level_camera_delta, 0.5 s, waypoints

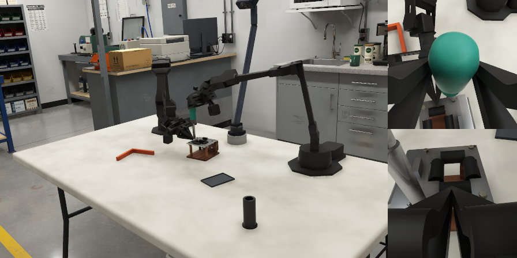R -47 548 1717, 71 47 -53, -60 0 -80, 0. L -32 403 1741, -51 63 59, 76 0 65, 34. Camera 632, -2 28 96, 100 6 0

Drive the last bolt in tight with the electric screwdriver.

R500500500500500500500 L506498500500500501490
